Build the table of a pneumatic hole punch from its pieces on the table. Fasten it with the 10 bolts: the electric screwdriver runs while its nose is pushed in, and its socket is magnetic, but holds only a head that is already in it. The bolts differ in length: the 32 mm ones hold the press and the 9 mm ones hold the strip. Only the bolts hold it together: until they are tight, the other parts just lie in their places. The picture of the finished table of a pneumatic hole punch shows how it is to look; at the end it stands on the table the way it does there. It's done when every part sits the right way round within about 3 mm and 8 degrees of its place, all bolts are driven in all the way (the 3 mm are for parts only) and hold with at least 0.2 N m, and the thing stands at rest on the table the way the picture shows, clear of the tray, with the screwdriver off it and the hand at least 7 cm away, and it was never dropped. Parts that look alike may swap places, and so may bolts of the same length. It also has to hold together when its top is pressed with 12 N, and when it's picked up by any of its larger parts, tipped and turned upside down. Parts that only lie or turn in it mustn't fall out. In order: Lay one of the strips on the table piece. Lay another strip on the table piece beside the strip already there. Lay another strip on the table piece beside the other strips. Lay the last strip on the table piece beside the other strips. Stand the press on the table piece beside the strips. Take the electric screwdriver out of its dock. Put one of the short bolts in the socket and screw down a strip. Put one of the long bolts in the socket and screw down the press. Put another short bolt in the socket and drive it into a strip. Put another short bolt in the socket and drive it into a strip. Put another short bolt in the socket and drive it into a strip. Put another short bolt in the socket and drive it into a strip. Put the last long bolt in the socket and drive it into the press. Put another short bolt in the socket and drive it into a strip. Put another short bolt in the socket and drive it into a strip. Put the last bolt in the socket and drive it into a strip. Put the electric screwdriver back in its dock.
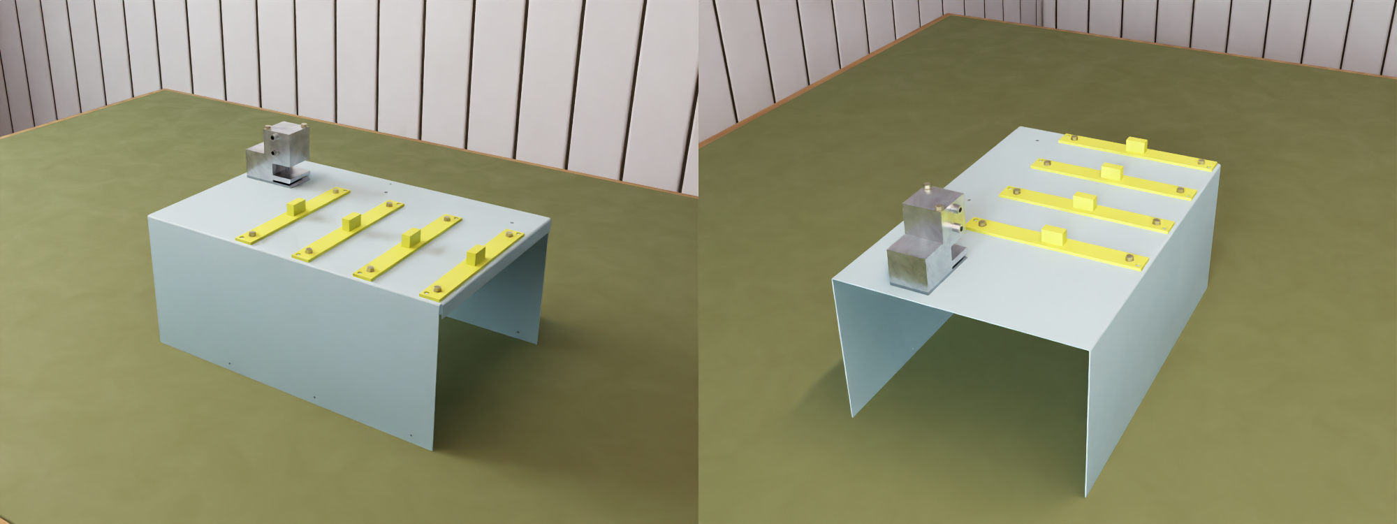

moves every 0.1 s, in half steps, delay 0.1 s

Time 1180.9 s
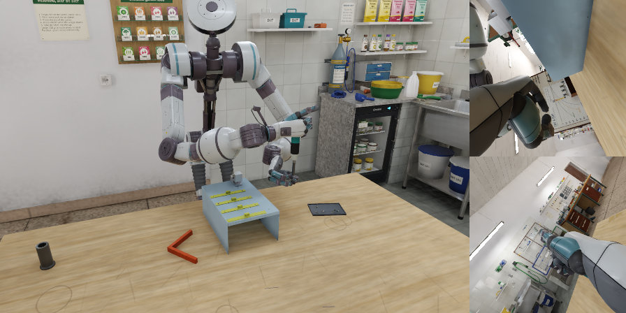C522 R573578562561495579579498439000t585617598i532551585m506551584e430625594 L561642545570512429569516571000t524456633i527427636m509446593e588636706

R480456497 L500502502500498502500
R468464494 L502504502498496504500t500499500i500501500
R454478491 L506506504497490512500
R446488493 L510510507497482518500e464524504
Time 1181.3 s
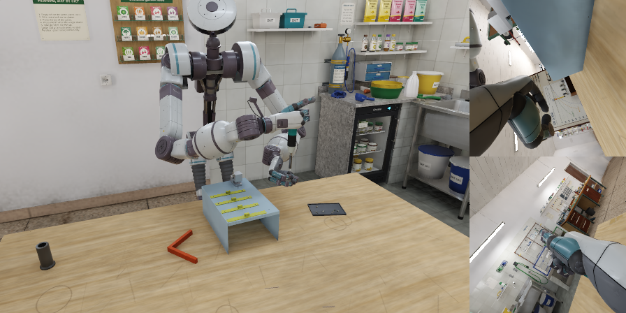C522 R568571561561495579579498439000t585617598i532551585m506551584e427622591 L562643545571513430567518572000t524456633i527428636m509446593e587637706

R441500488 L513514513494474526500
R437504488e450504503 L517516515492468532500
R433508486 L521520517492464536500
R433506488 L525520518492462538500
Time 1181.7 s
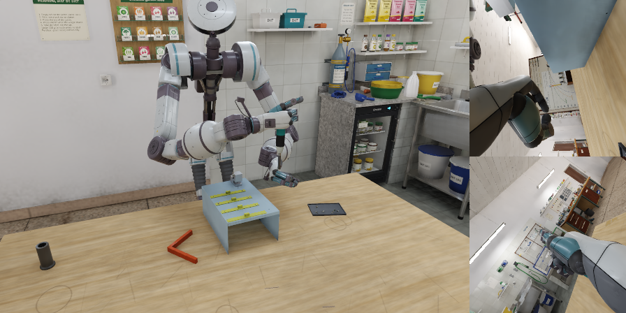C522 R556571559561496579579498439000t585617598i532551585m506551584e418623591 L565646548578526443549532581000t524455633i527428636m509446593e577643708

R433504486 L527520520492460540500
R435506488 L527520520492460540500e416532489
R435504488 L525522518492460540500
R435506488e451498507 L527520518490458539500
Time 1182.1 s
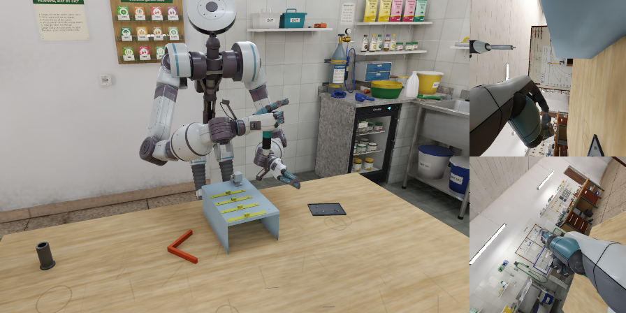C522 R543572556561495579579497439000t585617598i532551585m506551584e408624593 L571651552581545462515546588000t524455633i527428636m509446593e561651707

R435504488 L527522518492458540500
R435504488 L529522518492460540500e444514471
R436506490 L529522516492460540500e482502465
R437508488 L533522518492460540500e512494465
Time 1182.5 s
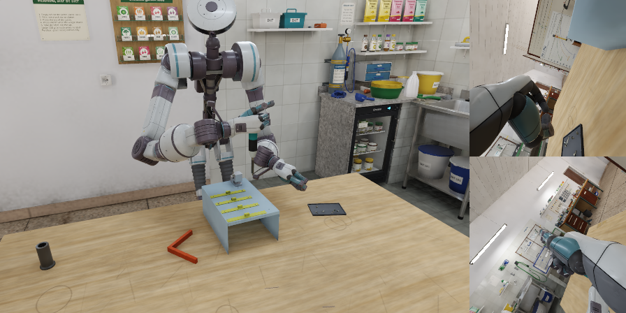C522 R529573554561495579579497439000t585617598i532551585m506551584e398625596 L576657557573566480478550584000t524455633i527428636m509446593e547655703

R437508488 L535522518492460540500e508494464
R435508486 L533522518492460542500e510492467
R435506486 L529522520492460542500e502494468
R435504486 L531520520494462540500e512492469
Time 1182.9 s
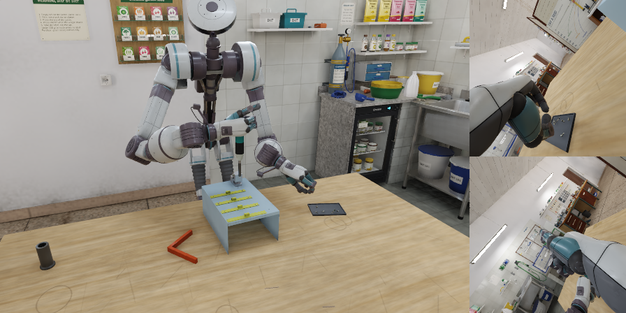C522 R516575551561495579579497439000t585617598i532551585m506551584e389625599 L582662561555583493443544569000t524455633i527428636m509446593e548654697

R435506486 L533526522494462540500e508494472
R435508488 L537522520494460540500e520490473
R439512488 L533520518492462540500e508492474
R442520491 L531524520492462540500e503496478
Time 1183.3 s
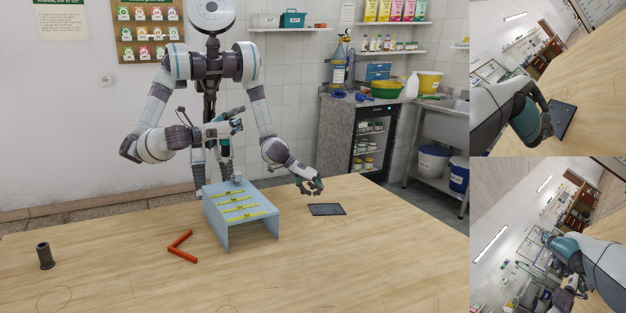C522 R503577548561495579579497439000t585617598i532551585m506551584e381624602 L588668565531595499417527548000t524455633i527428636m509446593e551652692

R452528491 L525532518494466536500e507496484
R460536494 L523532513494470530500e509496486
R472536494 L517532509497478522500
R480540499 L512534507497486516500e502498496
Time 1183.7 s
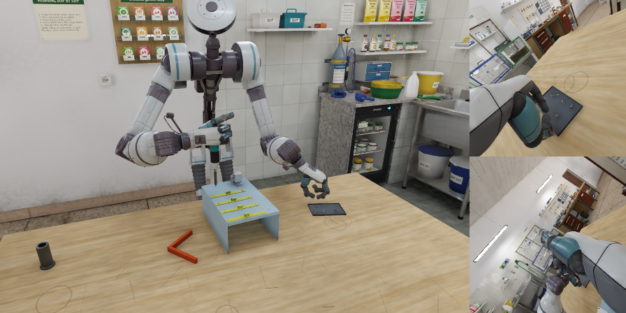C522 R494583547561495579579497439000t585617598i532551585m506551584e375625605 L592674568508600499404508527000t524455633i527428636m509446593e552651689

R488530499 L506524502497492510500
R492522502 L506516502e510496503
R498512502 L500512502
R498504500498498502500 L500506502
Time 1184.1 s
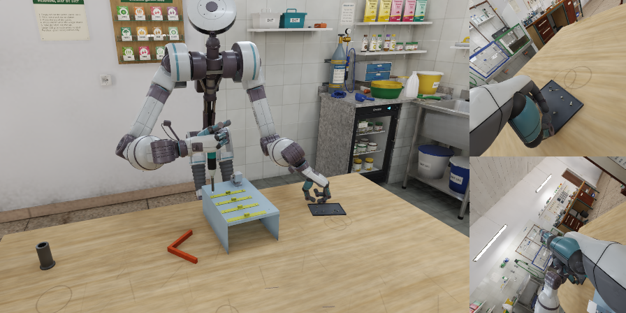C522 R491589546561495579579497439000t585617598i532551585m506551584e374627608 L593679569501600498402502522000t524455633i527428636m509446593e552651688

R500500500
hold
hold
hold
hold
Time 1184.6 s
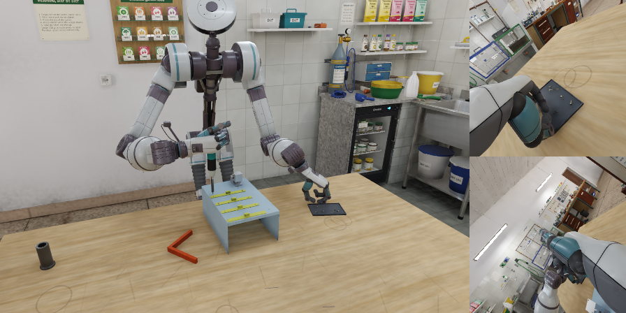C522 R491590546560495580580497440000t585617598i532551585m506551584e375627608 L593680569502600498402502522000t524455633i527428636m509446593e552651689

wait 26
R500500500
R502502500
R502508500
R502510500
R502510500
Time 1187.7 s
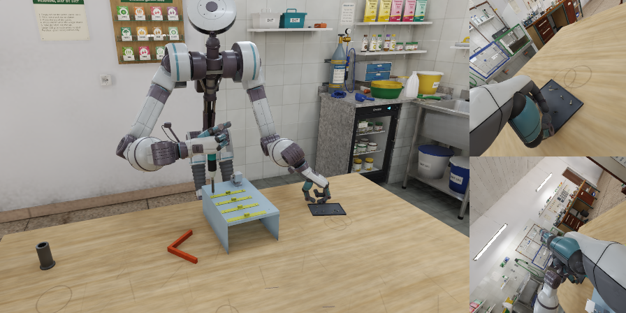C522 R491591546560495580580497440000t584617598i532551585m506551584e375627608 L593680569502600498402502522000t524455633i527428636m509446593e552651689

R502508500
hold
R500504500
R500502500
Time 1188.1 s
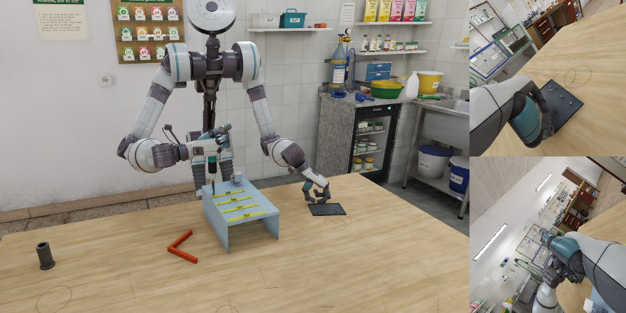C522 R492592546560495580580497440000t584617598i532551585m506551584e376628609 L593680569502600498402502522000t524455633i527428636m509446593e552651689

R500504500
hold
hold
hold
hold
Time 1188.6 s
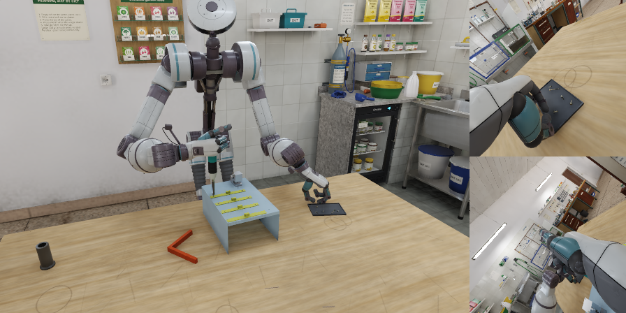C522 R492593546560497580580497440000t585617598i532551585m507551584e375627609 L593680569502600498402502522000t524455633i527428636m509446593e552651689

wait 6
R500500498
R500498498
R500494500
R500490500
R500488502
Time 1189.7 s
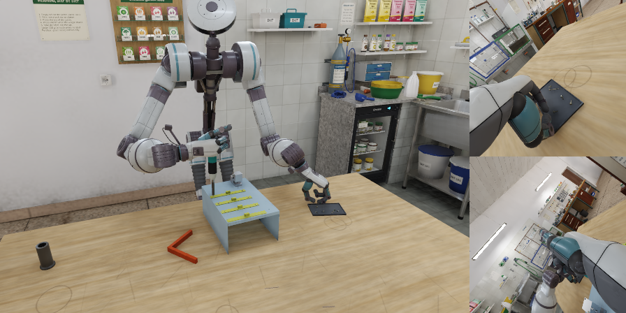C522 R492593546560496580580498440000t584617598i532551585m507551584e375628609 L593680569502600498402502522000t524455633i527428636m509446593e552651689

hold
R500496502
hold
hold
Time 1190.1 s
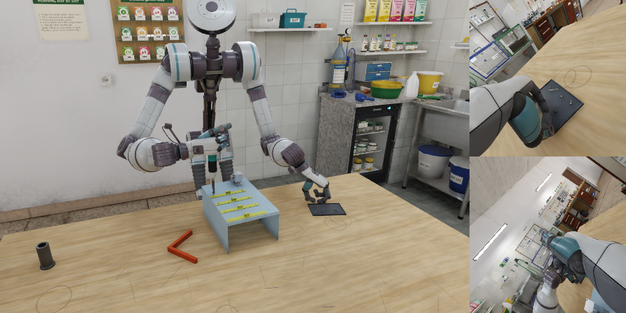C522 R492591546560495580580497440000t584617598i532551585m507551584e375627609 L593680569502600498402502522000t524455633i527428636m509446593e552651689

hold
hold
hold
hold
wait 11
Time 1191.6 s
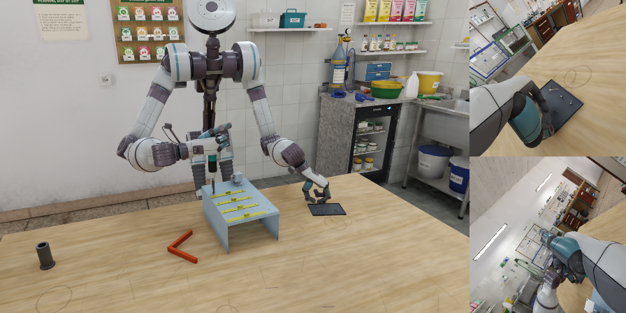C522 R492591546560495580580497440000t584617598i532551585m507551584e375627609 L593680569502600498402502522000t524455633i527428636m509446593e552651689

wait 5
R500500500
R500502500
R498504498
R498504500
R498504500
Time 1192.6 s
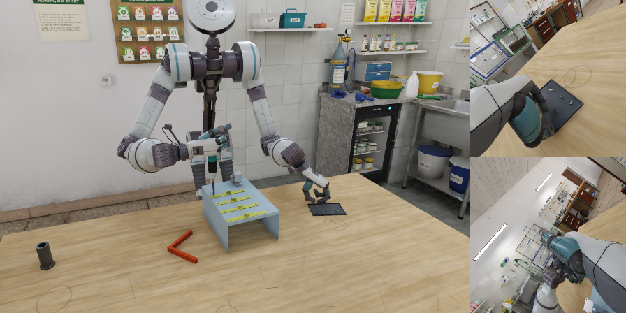C522 R492592546560495580580497440000t584617598i532551585m507551584e376627609 L593680569502600498402502522000t524455633i527428636m509446593e552651689

hold
R500502500
hold
hold
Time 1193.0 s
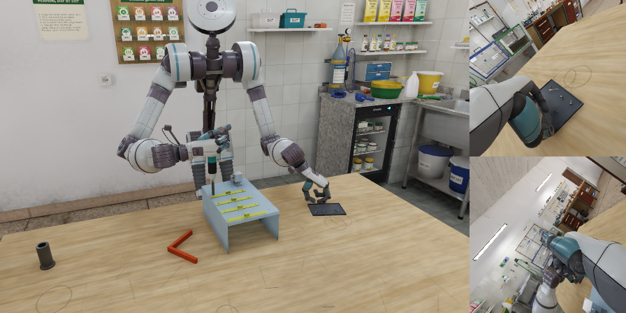C522 R492593546560495580580497440000t584617598i532551585m507551584e376628609 L593680569502600498402502522000t524455633i527428636m509446593e552651689

R500500500
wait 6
R500500502
R500504502
R500506500
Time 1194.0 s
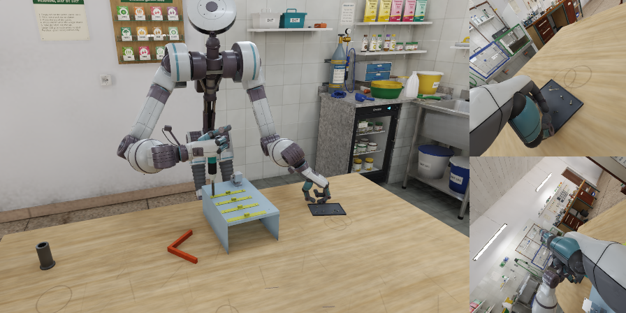C522 R492593546560495580580497440000t584617598i532551585m507551584e376628609 L593680569502600498402502522000t524455633i527428636m509446593e552651689

R500506500
R500508500
hold
hold
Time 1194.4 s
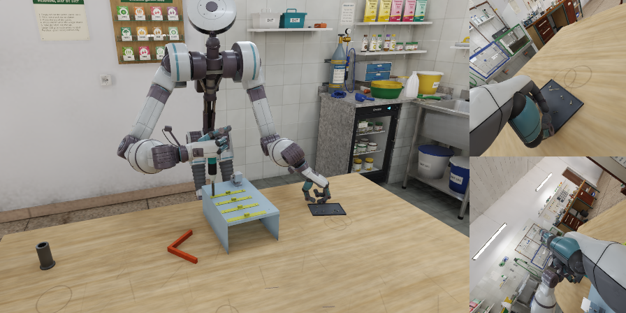C522 R492594546560496580580497440000t584617598i532551585m507551584e376628609 L593680569502600498402502522000t524455633i527428636m509446593e552651689

R500504500
hold
R500506498
hold
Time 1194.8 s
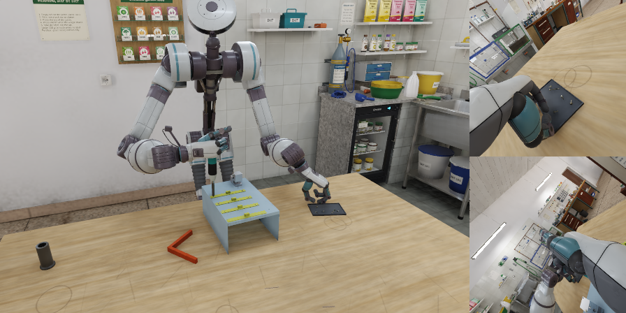C522 R492595546560497580580497440000t584617598i532551585m507551584e376628609 L593680569502600498402502522000t524455633i527428636m509446593e552651689

hold
hold
R498506500
hold
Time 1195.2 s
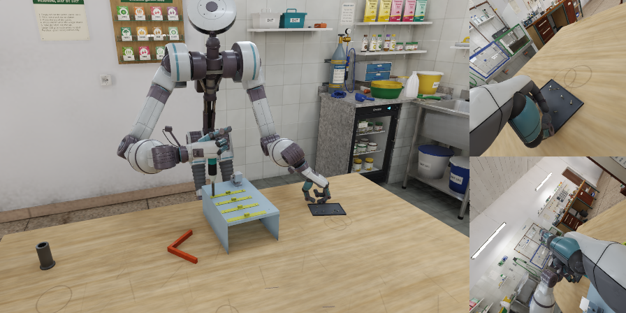C522 R492595546560497580580497440000t584617598i532551585m507551585e376628609 L593680569502600498402502522000t524455633i527428636m509446593e552651689

hold
R500504498
hold
R500506498
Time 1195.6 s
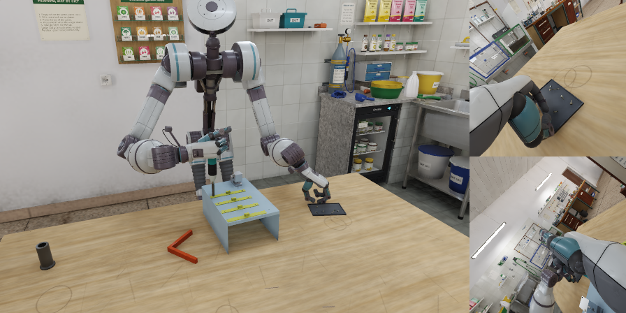C522 R492595546560497580580497440000t584617598i532551585m507551585e376628609 L593680569502600498402502522000t524455633i527428636m509446593e552651689

hold
hold
hold
R500506498
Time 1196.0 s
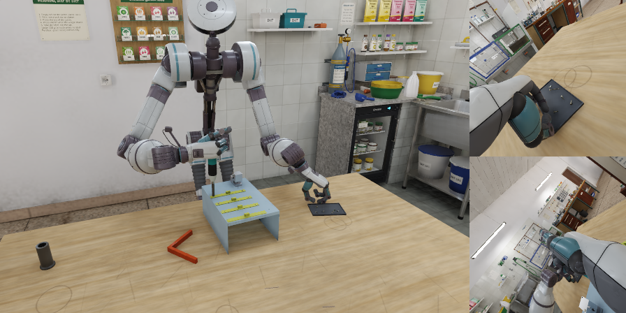C522 R492595546560497580580497440000t584617598i532551585m507551585e376628609 L593680569502600498402502522000t524455633i527428636m509446593e552651689

hold
hold
R498506500
hold
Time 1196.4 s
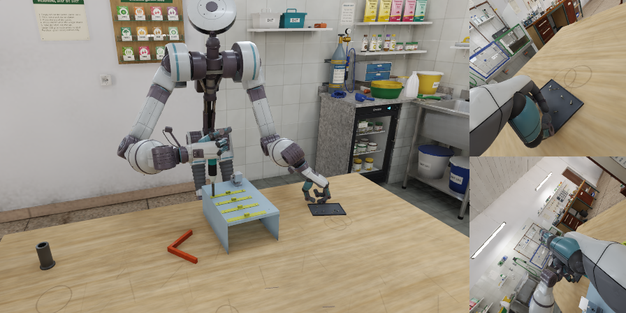C522 R492595546560497580580497440000t584617598i532551585m507551585e376628609 L593680569502600498402502522000t524455633i527428636m509446593e552651689

hold
R500506498
hold
hold
